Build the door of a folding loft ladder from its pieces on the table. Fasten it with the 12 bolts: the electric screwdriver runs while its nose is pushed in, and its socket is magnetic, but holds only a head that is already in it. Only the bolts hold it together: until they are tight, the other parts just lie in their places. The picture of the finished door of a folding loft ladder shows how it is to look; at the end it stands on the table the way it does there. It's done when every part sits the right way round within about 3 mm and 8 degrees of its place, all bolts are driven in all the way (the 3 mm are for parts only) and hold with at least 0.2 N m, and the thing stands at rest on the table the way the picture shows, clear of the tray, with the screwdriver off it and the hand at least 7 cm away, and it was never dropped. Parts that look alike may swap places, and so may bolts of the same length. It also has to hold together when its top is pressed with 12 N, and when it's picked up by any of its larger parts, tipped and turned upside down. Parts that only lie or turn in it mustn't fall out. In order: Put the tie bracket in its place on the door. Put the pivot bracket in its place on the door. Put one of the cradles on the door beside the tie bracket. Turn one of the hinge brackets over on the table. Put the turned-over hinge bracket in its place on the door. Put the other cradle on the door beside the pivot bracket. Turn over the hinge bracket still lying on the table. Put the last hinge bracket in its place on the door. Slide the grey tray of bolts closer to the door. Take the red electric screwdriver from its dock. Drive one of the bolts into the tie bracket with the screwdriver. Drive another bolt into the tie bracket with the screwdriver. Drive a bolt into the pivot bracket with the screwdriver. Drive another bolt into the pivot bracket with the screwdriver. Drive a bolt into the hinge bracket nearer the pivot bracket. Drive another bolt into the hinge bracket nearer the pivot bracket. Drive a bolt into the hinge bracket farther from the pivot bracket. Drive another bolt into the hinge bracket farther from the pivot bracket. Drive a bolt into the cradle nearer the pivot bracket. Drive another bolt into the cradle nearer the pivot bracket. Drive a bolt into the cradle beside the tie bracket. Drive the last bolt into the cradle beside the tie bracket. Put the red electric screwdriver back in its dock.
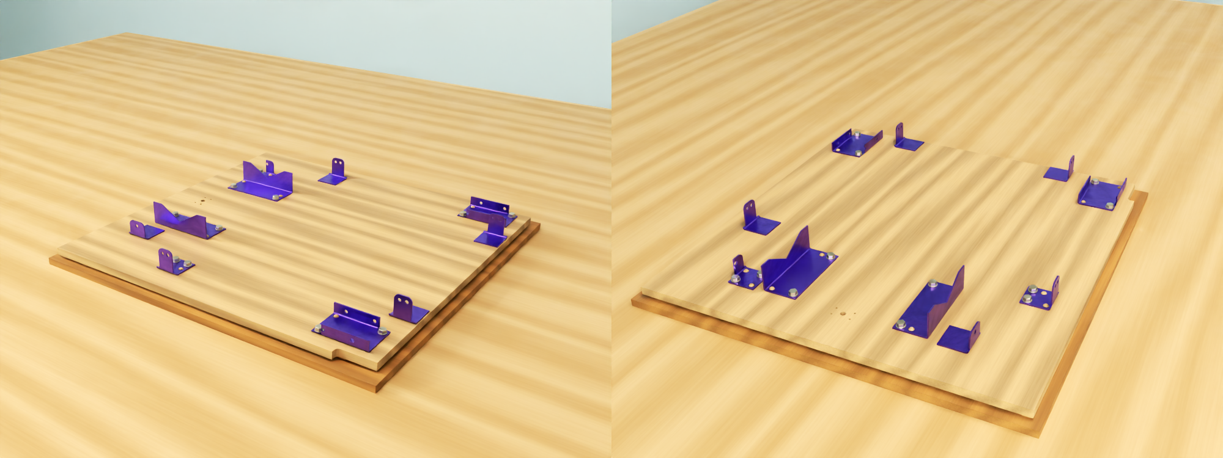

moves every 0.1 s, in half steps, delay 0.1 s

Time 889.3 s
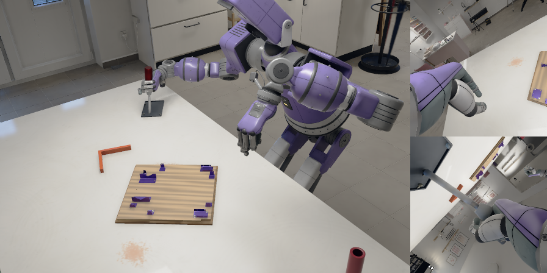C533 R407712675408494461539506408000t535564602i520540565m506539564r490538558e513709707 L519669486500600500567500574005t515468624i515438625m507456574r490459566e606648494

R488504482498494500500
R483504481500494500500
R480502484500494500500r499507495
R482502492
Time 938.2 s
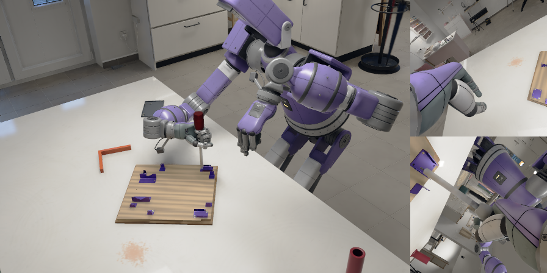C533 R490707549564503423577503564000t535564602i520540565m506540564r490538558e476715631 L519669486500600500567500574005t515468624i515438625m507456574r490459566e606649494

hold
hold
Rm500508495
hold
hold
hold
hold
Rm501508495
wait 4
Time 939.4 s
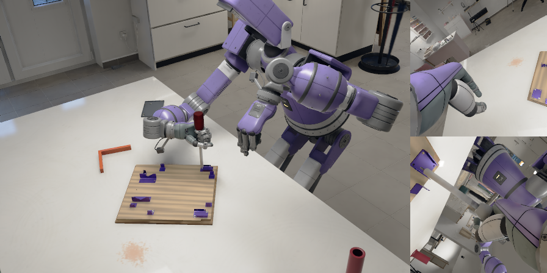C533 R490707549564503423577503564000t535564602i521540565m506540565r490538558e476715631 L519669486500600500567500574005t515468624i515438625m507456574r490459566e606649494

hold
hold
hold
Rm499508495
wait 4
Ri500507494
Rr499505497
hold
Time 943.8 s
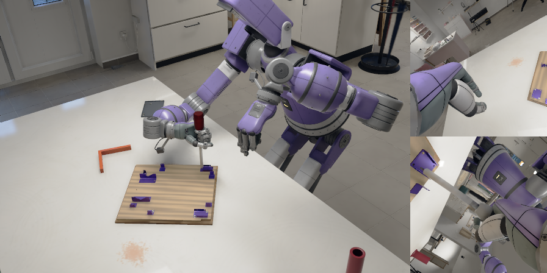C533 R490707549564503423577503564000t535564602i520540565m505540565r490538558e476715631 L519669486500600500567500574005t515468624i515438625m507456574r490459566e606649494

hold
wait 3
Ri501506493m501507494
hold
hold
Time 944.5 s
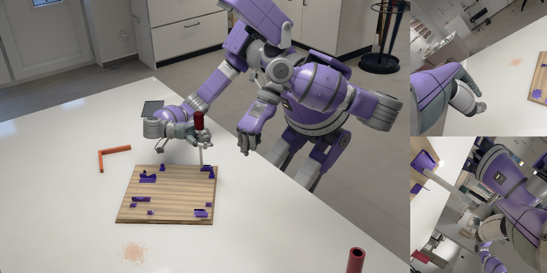C533 R490707549564503423577503564000t535564602i520540565m505540564r490538558e476715631 L519669486500600500567500574005t515468624i515438625m507456574r490459566e606649494

Rm500508495
hold
hold
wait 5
Ri500507493
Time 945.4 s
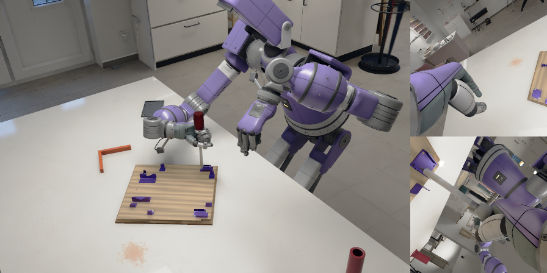C533 R490707549564503423577503564000t535564602i521540565m506540564r490537558e476715631 L519669486500600500567500574005t515468624i515438625m507456574r490459566e606649494

hold
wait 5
R500498498m499508495
R501494494502502501500e492492502
R503490487500504502500i501507494
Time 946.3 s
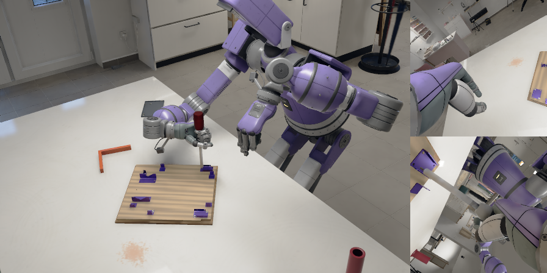C533 R490707549564503423577503564000t535564602i520540565m505540564r490538558e475715631 L519669486500600500567500574005t515468624i515438625m507456574r490459566e606649494

R506488480500508502500m500508495e489488505
R508482472500512502500e483486506
R506478466502514501500e479482509
R510478463502518500500e479480509
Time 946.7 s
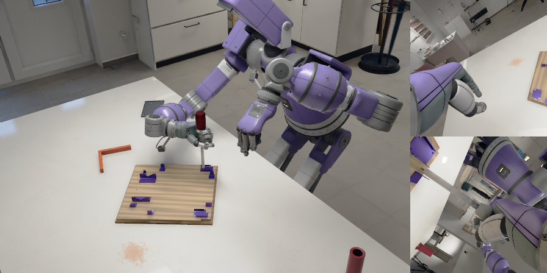C533 R491704544559504419581504559000t535564602i520541565m505540565r490538558e473713631 L519669486500600500567500574005t515468624i515438625m507456574r490459566e606649494

R513476460500520500500i501506493e480476513
R513480460500522500500e477476518
R514480462500526500500e474474522
R514484464500528500500m501508495e473470527
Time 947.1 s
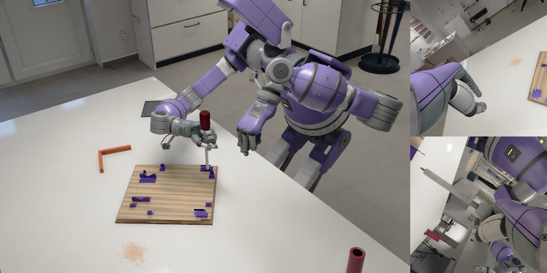C533 R494699535546504411589503546000t535564602i521540565m505540565r490538558e469708633 L519669486500600500567500574005t515468624i515438625m507456574r490459566e606649494

R512486471500530502500r499504496e474466531
R509490475500534502500e473466535
R504492483500536500500e473462541
R496496493502538500500e474462545
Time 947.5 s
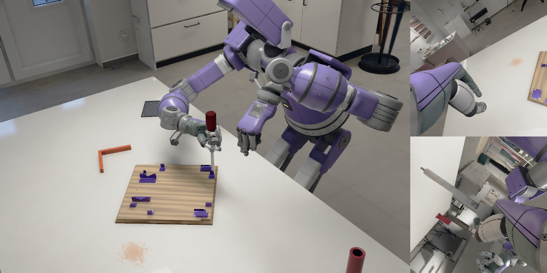C533 R495697528525504403597504525000t535564602i521540565m506540565r490537558e464702639 L519669486500600500567500574005t515468624i515438625m507456574r490459566e606649494

R487498505502542500500e477462552
R477500518500546500500i500506493e481464562
R466496530500548500500
R456494541500550502500m499508495r500505496
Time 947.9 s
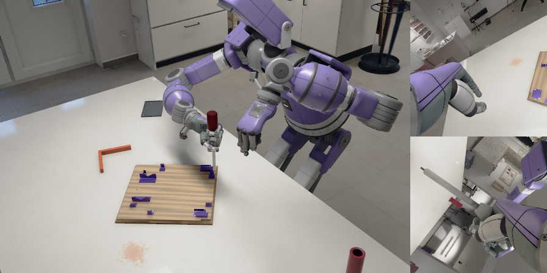C533 R491697529494503400600504494000t535564602i520540565m506540565r490537558e459695649 L519669486500600500567500574005t515468624i515438625m507456574r490459566e606649494

R459490542500544500500
R467488536500532500500
R476490528502522500500e485430524
R477492524502518500500e487428513
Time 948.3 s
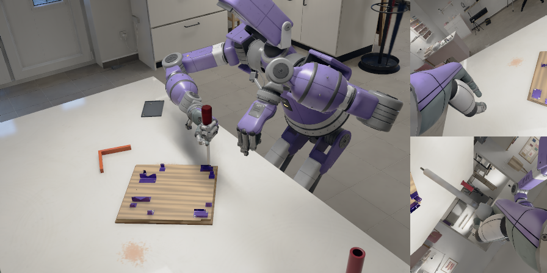C533 R482695537467503406594504467000t535564602i520540565m505540565r490538558e456683661 L519669486500600500567500574005t515468624i515438625m507456574r490459566e606649494

R479492523500516500500e490428509
R479492525500516500500e494430508
R481492525502516500500m500507494e497438507
R479492523502518500500e499446506
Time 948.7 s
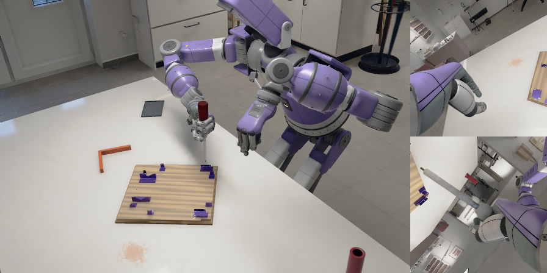C533 R477693543456502410590504456000t535564602i520540565m505540565r490538558e454669664 L519669486500600500567500574005t515468624i515438625m507456574r490459566e606649494

R481492523502516500500e499454506
R483492523502514500500i501506493e502462508 Le500504500
R484494520501512498500e504470507
R487490515500510500500
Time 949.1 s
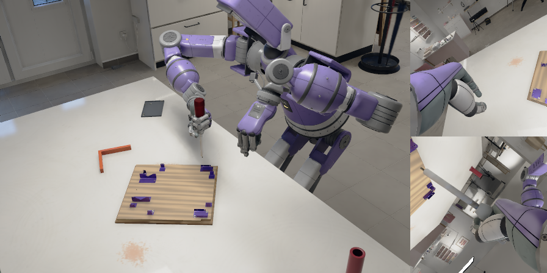C533 R473691548446503416584504446000t535564602i520540565m505539564r490537558e454660666 L519669486499600500567500574005t515468624i515438625m507456574r490459566e605650494

R494500510502506500500
R497498505502504500500m501508495
R498498500501502498500
R500500500
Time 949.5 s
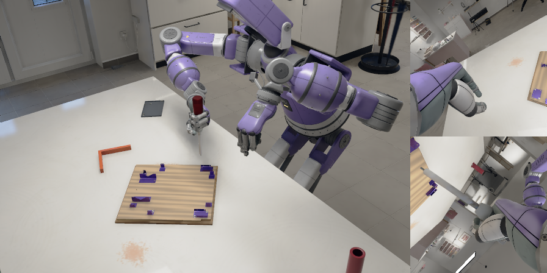C533 R471691550443503418582504443000t535564602i520540565m506540564r490537558e454657667 L519669486500600500567500574005t515468624i515438625m507456574r490459566e606649494

Rm500508495
hold
R500500500
R500510500
R500526500
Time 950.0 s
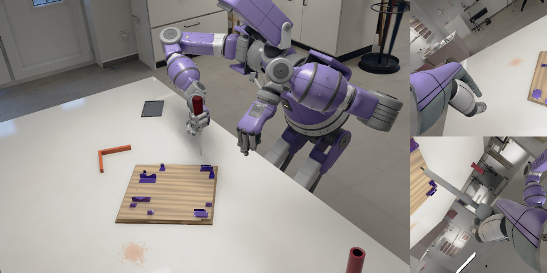C533 R472691550443503418582503443000t535564602i521540565m506540564r490537558e454657667 L519669486500600500567500574005t515468624i515438625m507456574r490459566e606649494

R502542501
R504552501m499508495
R502552501e498534490
R500544500
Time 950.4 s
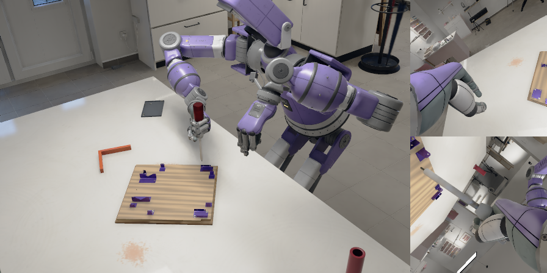C533 R472699550443503418582503443000t535564602i521540565m506540564r490537558e454663666 L519669486500600500567500574005t515468624i515438625m507456574r490459566e606649494

R500530500
R498516500
R500506500m500508495
Rr499505497
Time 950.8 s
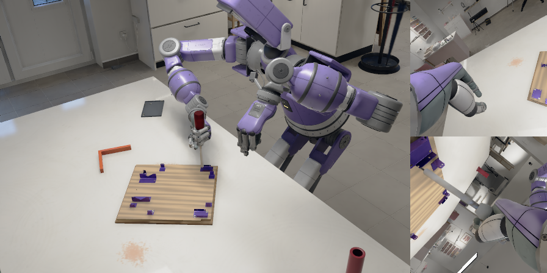C533 R472706550443503418582503443000t535564602i521540565m505540564r490537558e454668664 L519669486500600500567500574005t515468624i515438625m507456574r490459566e605649494

hold
hold
hold
hold
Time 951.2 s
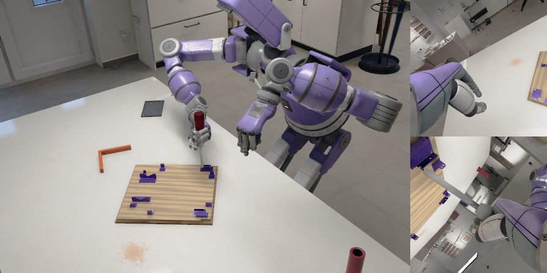C533 R472706550443503418582503443000t535564602i520540565m505540565r490538559e454668664 L519669486500600500567500574005t515468624i515438625m507456574r490459566e605649494

hold
Rr500505496
hold
Rm501508495
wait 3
Ri500507493
hold
hold
Rm499508495
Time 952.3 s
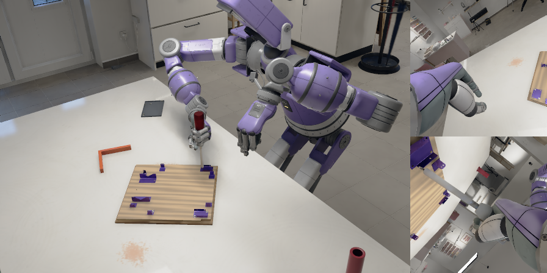C533 R472706550443503418582503443000t535564602i520540565m506540565r490538558e454668664 L519669486500600500567500574005t515468624i515438625m507456574r490459566e605649494

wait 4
Rm500507494
hold
hold
hold
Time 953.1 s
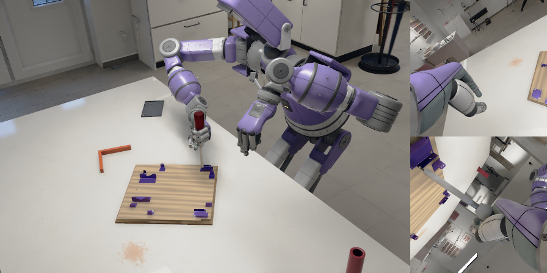C533 R472706550443503418582503443000t535564602i520540565m505540564r490538558e454668664 L519669486500600500567500574005t515468624i515438625m507456574r490459566e605649494

Ri501506493
hold
hold
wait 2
Rm501508495
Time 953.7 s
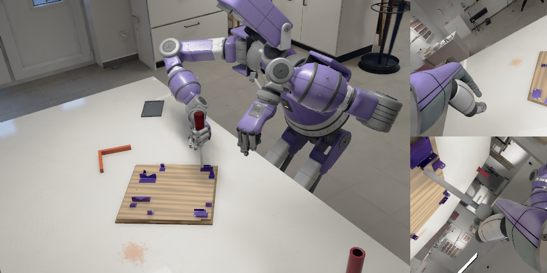C533 R472706550443503418582503443000t535564602i520540565m505540564r490538558e454668664 L519669486500600500567500574005t515468624i515438625m507456574r490459566e605649494

hold
hold
hold
Rm500508495
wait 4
R498500500m499508495r499504496
R496502501
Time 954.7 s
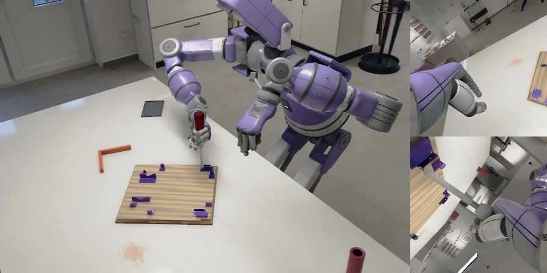C533 R472706550443503418582503443000t535564602i520540565m506540565r490538558e454668664 L519669486500600500567500574005t515468624i515438625m507456574r490459566e605649494

R494506499500500498500
R494508499
R496510499
R498506499
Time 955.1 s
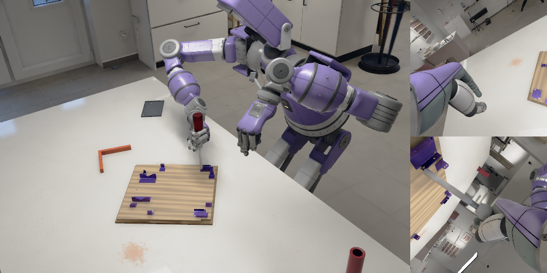C533 R471708549443503418582502443000t535564602i520540565m505540565r490537558e454669665 L519669486500600500567500574005t515468624i515438625m507456574r490459566e605649494

R498504500r500505496
hold
R500504502
hold
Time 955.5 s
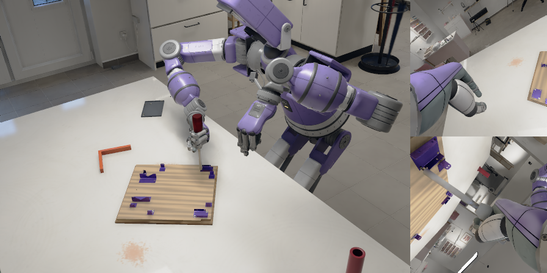C533 R470709550443503418582502443000t535564602i520540565m505540565r490538558e454670665 L519669486500600500567500574005t515468624i515438625m507456574r490459566e605649494

R502504500m501508495
hold
R500506500
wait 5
Rm500507494
hold
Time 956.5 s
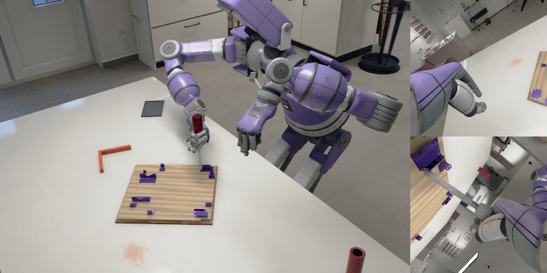C533 R470709549443504418582502443000t535564602i520540565m506540565r490538558e454670664 L519669486500600500567500574005t515468624i515438625m507456574r490459566e605649494

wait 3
R502502500i501507494m499508495
R504502499
R506502501
R507504503
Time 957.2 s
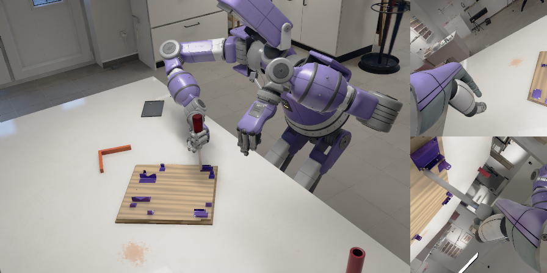C533 R470709549443504418582503443000t535564602i520540565m505540564r490538558e454670664 L519669486500600500567500574005t515468624i515438625m507456574r490459566e605649494

Rr500504497
hold
R498498500
Rm501508495
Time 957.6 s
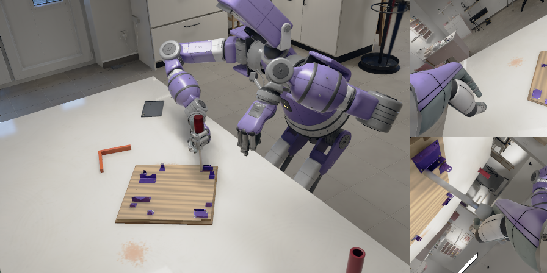C533 R471710550443503418582503443000t535564602i520540565m505540565r490538559e454670664 L519669486500600500567500574005t515468624i515438625m507456574r490459566e605649494

R498498500
Ri501506493
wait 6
Rr499504496
R500500500i500506493
R500508500m499507494
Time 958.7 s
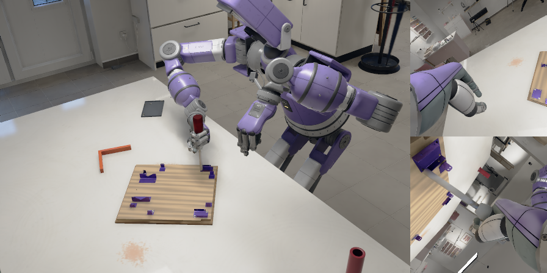C533 R471710550443503418582503443000t535564602i521540565m506540565r490538559e454670664 L519669486500600500567500574005t515468624i515438625m507456574r490459566e605649494

R500516500
R500522500501500498500
R500522500
R500514502
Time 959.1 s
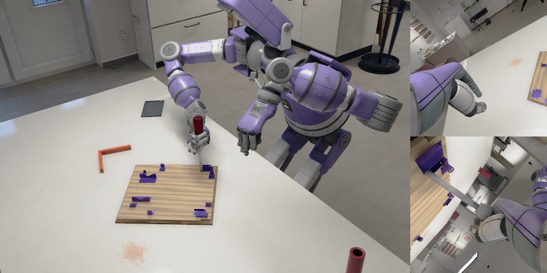C533 R471711549443503418582502443000t535564602i520540565m505539564r490537558e454671664 L519669486500600500567500574005t515468624i515438625m507456574r490459566e605649494

R500512502
Rm501508495r500505496
hold
Rr501505496
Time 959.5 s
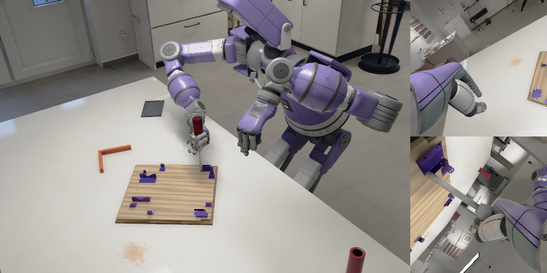C533 R470711549443505418582502443000t535564602i520540565m505539564r490537558e454671664 L519669486500600500567500574005t515468624i515438625m507456574r490459566e605649494

R502510501
hold
Ri501507493
R502512501
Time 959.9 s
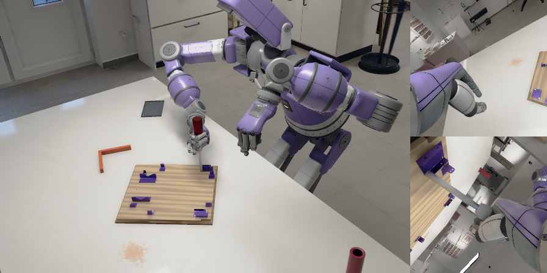C533 R470711549443504418582502443000t535564602i520540565m506540564r491538558e454671664 L519669486500600500567500574005t515468624i515438625m507456574r490459566e605649494

hold
hold
Rr499504496
hold
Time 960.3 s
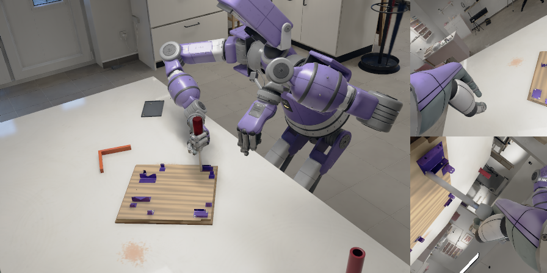C533 R470712549443504418582502443000t535564602i520540565m506540564r491538558e454671664 L519669486500600500567500574005t515468624i515438625m507456574r490459566e605649494

hold
hold
hold
R502512501
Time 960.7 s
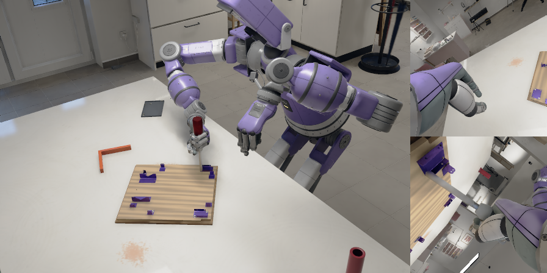C533 R470712549443504418582502443000t535564602i520540565m506540564r490537558e454671664 L519669486500600500567500574005t515468624i515438625m507456574r490459566e605649494

hold
hold
hold
Ri502507494
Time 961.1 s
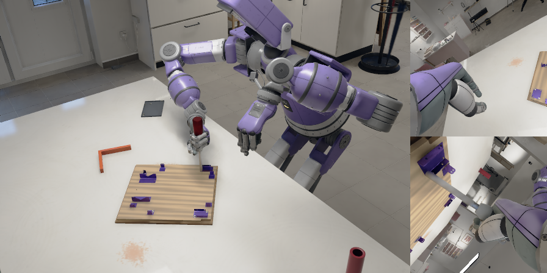C533 R470712549443504418582502443000t535564602i520540565m506540564r490537558e454672664 L519669486500600500567500574005t515468624i515438625m507456574r490459566e605649494

Rr500505497
R502512501
hold
hold
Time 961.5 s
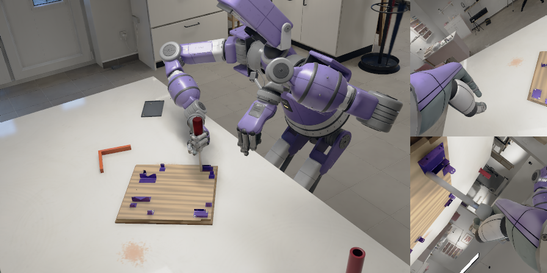C533 R470712549443504418582502443000t535564602i521540565m506540565r490538559e454672664 L519669486500600500567500574005t515468624i515438625m507456574r490459566e605649494

Ri500506493
hold
Rr500504496
Ri501507492
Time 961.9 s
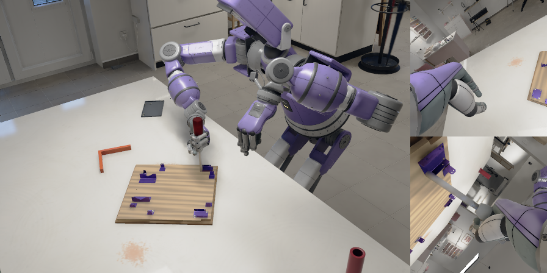C533 R471712549443504418582502443000t535564602i520541565m506540565r490538559e454672664 L519669486500600500567500574005t515468624i515438625m507456574r490459566e605649494

Ri501506493
Re529586545
Rr500504496
Ri501508493
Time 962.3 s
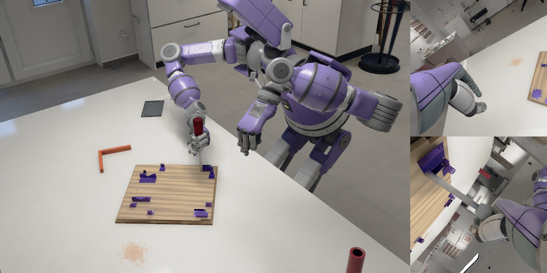C533 R471712549443504418582502443000t535564602i520540565m505540565r490538559e455677666 L519669486500600500567500574005t515468624i515438625m507456574r490459566e605649494

hold
hold
Ri501507493
hold
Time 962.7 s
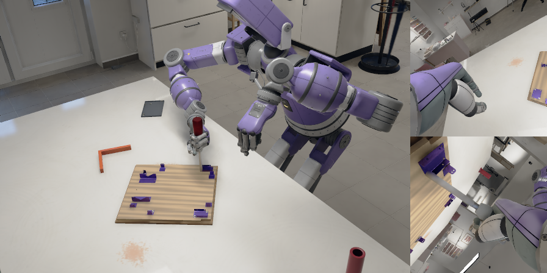C533 R470712549443504418582502443000t535564602i520540565m506540564r490537558e457681669 L519669486500600500567500574005t515468624i515438625m507456574r490459566e605649494

R502510501
hold
Rm500508495
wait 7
Rr499505496
Ri500507493
hold
hold
hold
hold
hold
Rr500505496
hold
Ri501506493
hold
hold
hold
hold
hold
hold
Ri501506494
hold
hold
R502508501
R502472501
R502430501
R502426501
